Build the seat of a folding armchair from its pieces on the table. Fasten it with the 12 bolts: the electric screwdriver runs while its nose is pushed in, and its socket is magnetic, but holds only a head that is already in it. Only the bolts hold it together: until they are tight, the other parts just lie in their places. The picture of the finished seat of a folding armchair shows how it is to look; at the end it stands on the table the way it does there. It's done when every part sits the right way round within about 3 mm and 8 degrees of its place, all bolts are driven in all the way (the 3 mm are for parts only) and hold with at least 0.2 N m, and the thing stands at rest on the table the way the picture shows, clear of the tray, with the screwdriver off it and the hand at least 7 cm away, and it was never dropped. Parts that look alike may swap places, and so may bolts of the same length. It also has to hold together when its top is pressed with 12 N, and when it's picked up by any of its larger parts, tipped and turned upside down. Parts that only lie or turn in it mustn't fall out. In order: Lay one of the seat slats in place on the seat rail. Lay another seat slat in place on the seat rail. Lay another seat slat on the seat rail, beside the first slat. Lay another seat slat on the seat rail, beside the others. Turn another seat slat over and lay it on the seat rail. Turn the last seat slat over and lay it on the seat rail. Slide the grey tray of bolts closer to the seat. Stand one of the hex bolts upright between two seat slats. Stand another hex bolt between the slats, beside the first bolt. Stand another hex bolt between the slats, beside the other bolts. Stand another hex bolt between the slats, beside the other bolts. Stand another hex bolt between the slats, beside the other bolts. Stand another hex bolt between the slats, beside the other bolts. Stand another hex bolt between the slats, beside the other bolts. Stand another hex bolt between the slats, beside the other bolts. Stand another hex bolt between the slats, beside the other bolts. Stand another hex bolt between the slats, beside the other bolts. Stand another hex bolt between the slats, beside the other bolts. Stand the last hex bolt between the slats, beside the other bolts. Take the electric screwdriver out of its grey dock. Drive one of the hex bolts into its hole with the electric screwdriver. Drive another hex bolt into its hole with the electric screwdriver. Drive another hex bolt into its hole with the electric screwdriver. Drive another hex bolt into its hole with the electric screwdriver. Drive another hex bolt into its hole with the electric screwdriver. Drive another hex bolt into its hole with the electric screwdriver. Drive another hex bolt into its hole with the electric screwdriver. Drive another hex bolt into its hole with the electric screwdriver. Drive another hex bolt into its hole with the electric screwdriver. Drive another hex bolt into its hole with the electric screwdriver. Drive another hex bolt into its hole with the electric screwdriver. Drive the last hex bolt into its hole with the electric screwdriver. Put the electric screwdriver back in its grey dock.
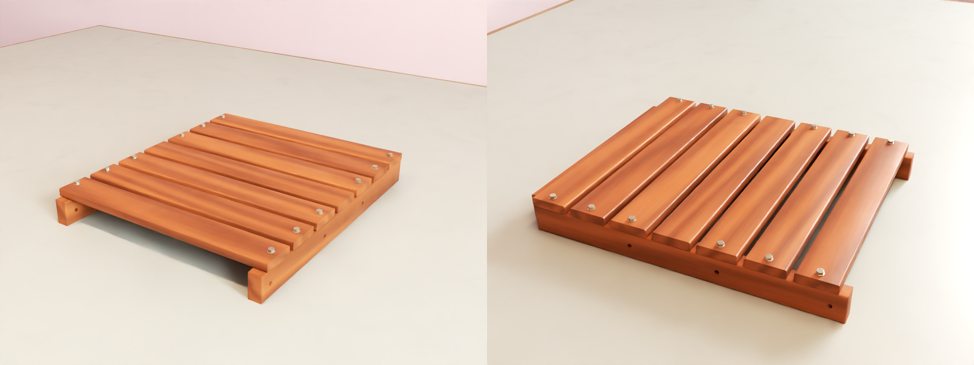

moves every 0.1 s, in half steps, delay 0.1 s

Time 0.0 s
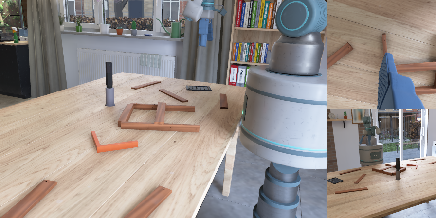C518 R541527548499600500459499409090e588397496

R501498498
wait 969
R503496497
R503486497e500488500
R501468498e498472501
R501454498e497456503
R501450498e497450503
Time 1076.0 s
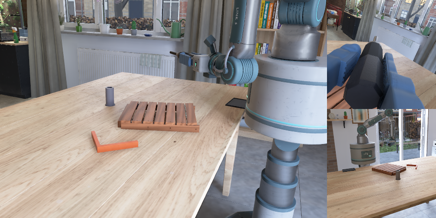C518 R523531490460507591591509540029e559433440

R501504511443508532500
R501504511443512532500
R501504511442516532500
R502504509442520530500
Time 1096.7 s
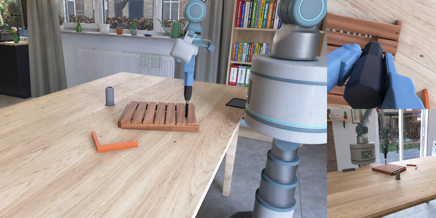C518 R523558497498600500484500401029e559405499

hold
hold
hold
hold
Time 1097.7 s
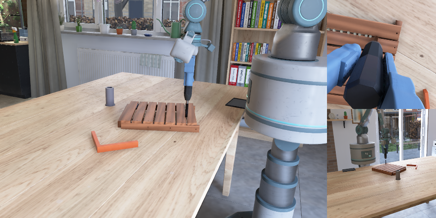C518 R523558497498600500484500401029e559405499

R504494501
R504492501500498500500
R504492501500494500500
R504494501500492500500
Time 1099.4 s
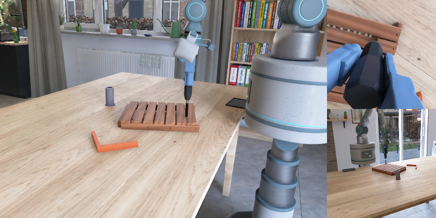C518 R524558497498600499492499400029e559405499

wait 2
R501496502
hold
R503498503
R504498501
R502498501
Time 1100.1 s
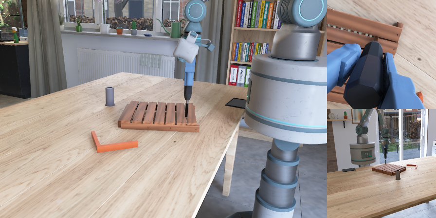C518 R524558497498600499492499400029e559405499

hold
R502498501
hold
hold
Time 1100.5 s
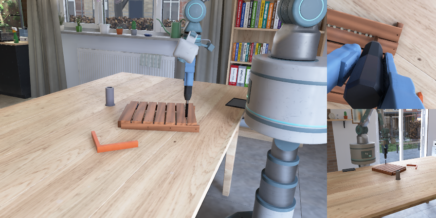C518 R524558497499600500492499400029e559405499

hold
hold
hold
hold
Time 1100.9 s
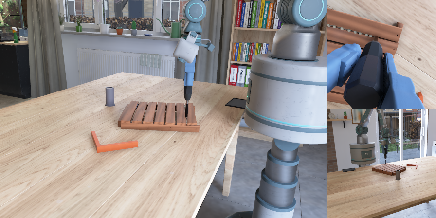C518 R524558497499600500492499400029e559405499

hold
hold
hold
hold
hold
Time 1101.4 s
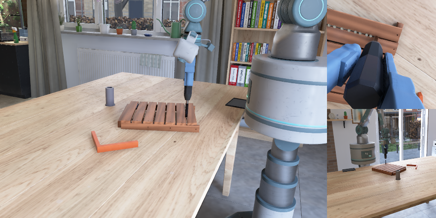C518 R524558497499600500492499400029e559405499

R502496501
R504492501
R502492501502508501500
R500494500502516501500
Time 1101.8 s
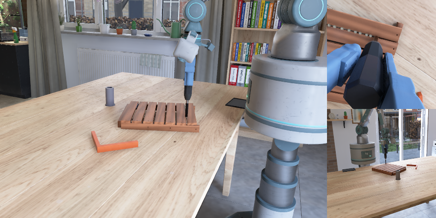C518 R524557497498600500490500401029e559405499

R500496500500520500500
R499496502499520502500
R501496502499514502500
hold
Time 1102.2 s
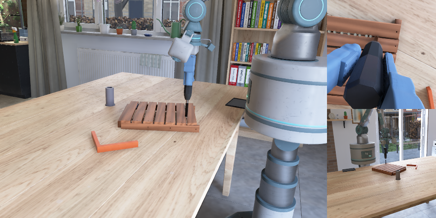C518 R523557497498600500476499403029e559405499

hold
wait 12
R502498501
hold
R504498501
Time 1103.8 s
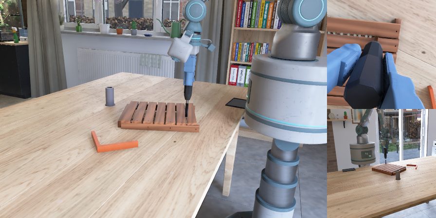C518 R523558497498600500476499403029e559405499

R504498501
R504500501
hold
hold
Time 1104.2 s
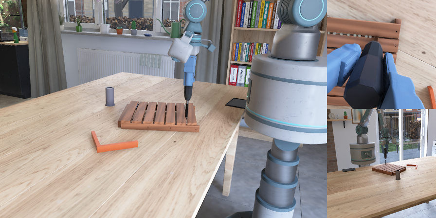C518 R523558497498600500476499403029e559405499

hold
hold
hold
hold
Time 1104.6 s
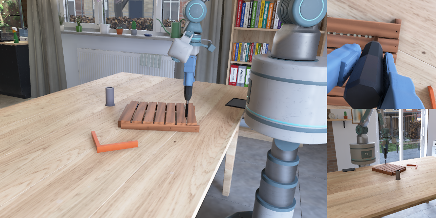C518 R523558497498600500476500403029e559405499

hold
hold
hold
hold
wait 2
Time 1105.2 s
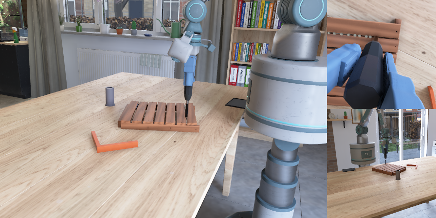C518 R523558497498600500476500403029e559405499

hold
hold
R502498501
R502494501
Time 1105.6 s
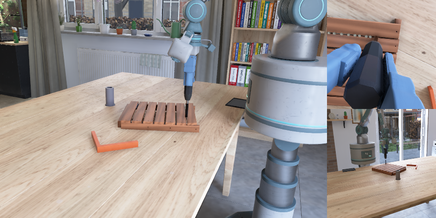C518 R523558497498600500476500403029e559405499

R502488501
R502482501
R501478502500498500500
R499476502500496500500
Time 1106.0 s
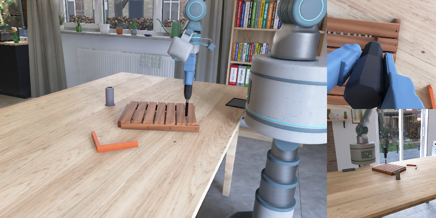C518 R523556497498600500476499403029e561403499

R496478501500492500500
R496482501500488500500
R499488502500490500500
hold
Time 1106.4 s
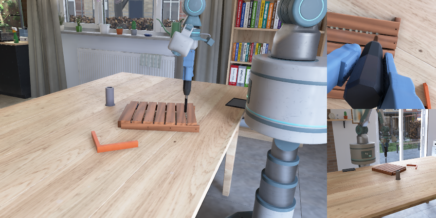C518 R522552497498600500483499401029e564402499

hold
hold
R502496501
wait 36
R502494501
R504488501
R504480501
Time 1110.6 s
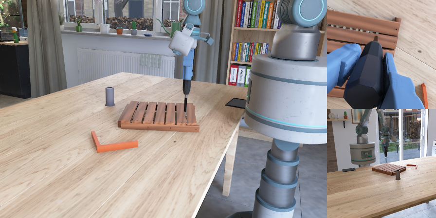C518 R522552497498600500484499401029e564401499

R504470501502498501500
R504462499504496501500
R505458497510488503500
R510460492519480505500
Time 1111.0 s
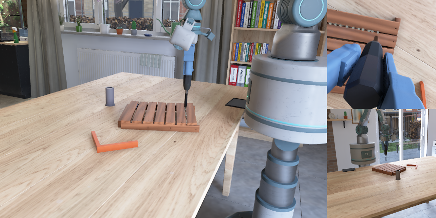C518 R522546497497600502486501401029e571398498

R512468487527470507500
R512476485533464507500
R515484483538460506500
R515488481542456505500
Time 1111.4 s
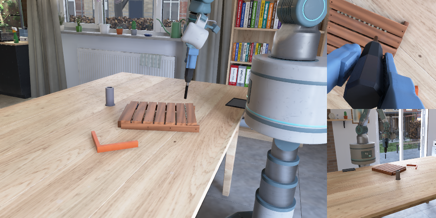C518 R525540494490597522509522403029e577395490

R516488480547456503500
R516488480550456499500
R516488480551458495500
R516488480552460491500
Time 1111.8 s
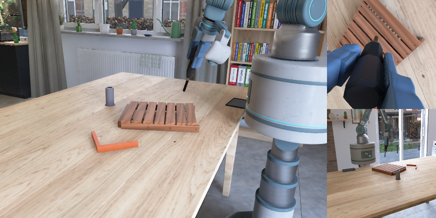C518 R528539490478584550539554426029e576399475

R516488480551464489500
R518488480551468487500
R520486481554470486500
R520484479557472482500
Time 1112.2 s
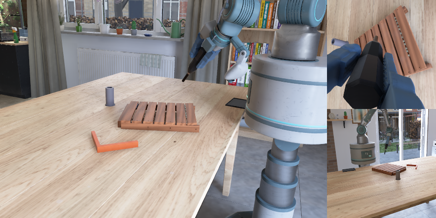C518 R531537485468562571560571464029e574408457

R520486479557478480500
R520486479555482480500
R521486477558484479500
R521486477561486475500
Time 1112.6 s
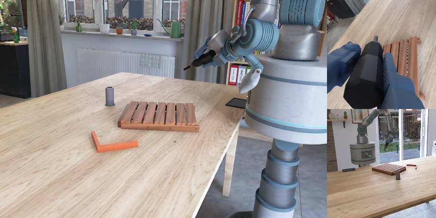C518 R535534480462534586574567506029e573422439

R521486477561492475500
R518486478554494477500
R517488482544498483500
R514490487535500487500
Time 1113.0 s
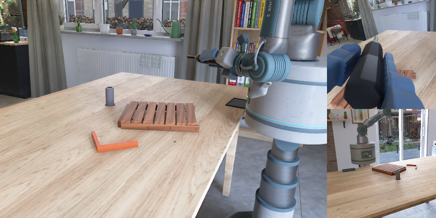C518 R539531475459503591583543536029e573437427

R508492492523500492500
R505494495514500495500
hold
hold
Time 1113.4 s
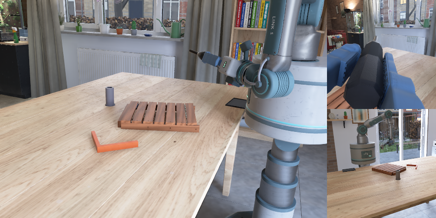C518 R540530473459492591586531541029e573442424

hold
hold
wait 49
R501498504493500504500
R497500512481498509500
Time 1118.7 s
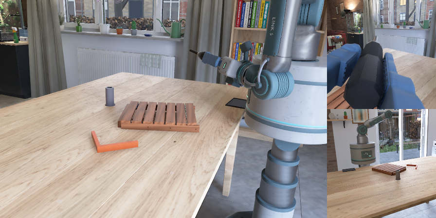C518 R540531473459493591585533540029e573441424

R490500520462500517500
R487502525446502523500
R484504527440506523500
R484506527442508523500
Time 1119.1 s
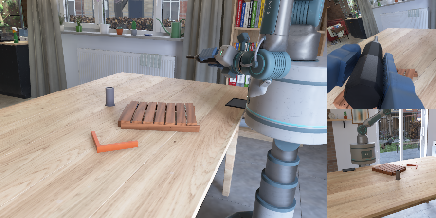C518 R537532478460520589579557522029e573426435

R485506525442512523500
R485504525440518523500
R487504525440522521500
R487504525441524519500
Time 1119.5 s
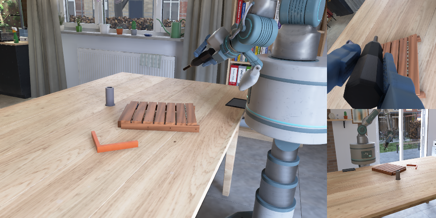C518 R533534484465552578568571483029e574410453

R487504523443528518500
R488502522446530514500
R488502522447532512500
R487502523447536510500
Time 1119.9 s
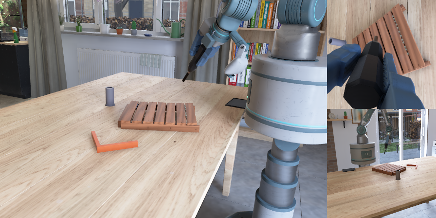C518 R530536488474578557551561440029e578399473

R489502524448542507500
R490500522449544503500
R488500522451544499500
R485498523452546495500
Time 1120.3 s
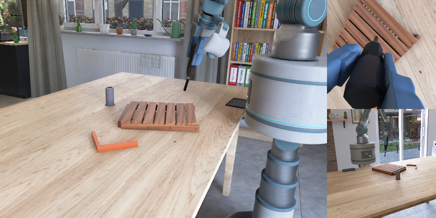C518 R526537493487595529524531408029e580394489

R485502523457546492500
R488508522461544491500
R490530514471532492500
R493552509485518496500
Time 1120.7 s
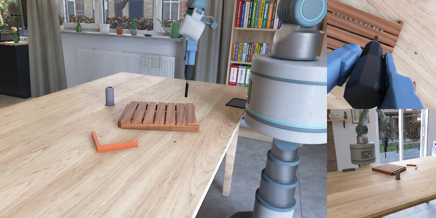C518 R522540497497600502495502400029e574396499

R501560504494508498500
R504550499
R505530497
R504510499
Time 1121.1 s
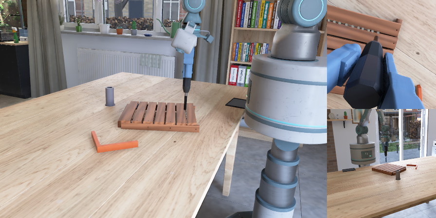C518 R522552497498600500491500400029e564402499

hold
hold
hold
hold
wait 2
